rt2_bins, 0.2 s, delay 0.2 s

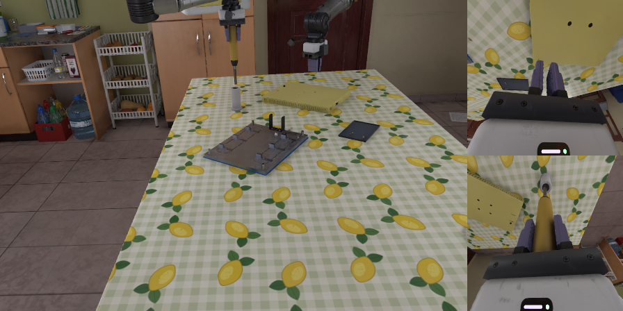R 362 -22 295, 0 0 -100, -21 -98 0, 31. L 481 269 164, 0 0 -100, -50 86 0, 11. Base. Camera 1802 -447 571, -85 23 -47, 29 95 -6

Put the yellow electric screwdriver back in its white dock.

0 128 129 110 128 128 128 255 128 128 128 128 128 128 226 128 128 128
